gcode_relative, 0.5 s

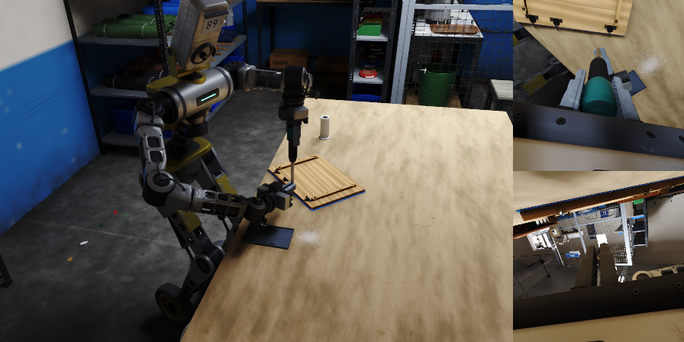R 466 -12 72, 0 99 -14, -100 0 0, 6. L 467 0 247, -1 0 -100, 84 -54 0, 36. Base. Camera 1148 -1082 888, -53 68 -51, 80 59 -4

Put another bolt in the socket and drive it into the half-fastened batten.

T1 G91 G1 X0.1 Y-0.4 Z0.0 A0.1 B0.0 C0.0 S9.1
T2 G91 G1 X-0.2 Y0.5 Z6.3 A0.0 B0.0 C0.0 S25.8
